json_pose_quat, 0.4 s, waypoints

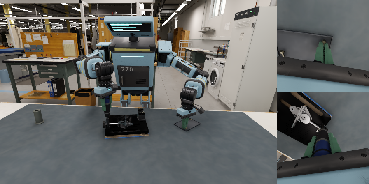R 614 -93 922, 0 0 -100, 87 -50 0, 31. L 529 352 775, 1 -1 -100, 56 -83 1, 1. Base. Camera 1337 122 1271, -94 -6 -33, -7 100 1
{"right": {"position": [0.614, -0.093, 0.922], "rotation": [0.000, 0.866, 0.500, 0.000], "gripper": 0.031}, "left": {"position": [0.529, 0.352, 0.775], "rotation": [0.004, 0.956, 0.294, 0.003], "gripper": 0.001}, "base": [0.000, 0.000, 0.000]}

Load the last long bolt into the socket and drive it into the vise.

{"right": {"position": [0.614, -0.094, 0.916], "rotation": [0.000, 0.868, 0.497, 0.000], "gripper": 0.000}, "left": {"position": [0.530, 0.352, 0.785], "rotation": [0.003, 0.956, 0.295, 0.002], "gripper": 0.000}}
